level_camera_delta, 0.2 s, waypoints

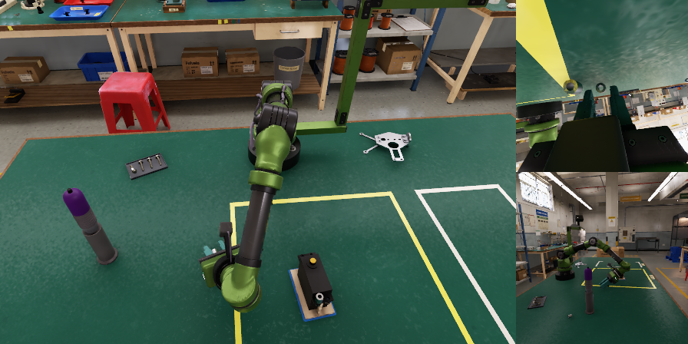R -101 658 429, -34 57 75, -91 0 -41, 26. Camera 683, 0 68 73, 100 0 0

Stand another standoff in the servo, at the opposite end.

R500500500500500500495
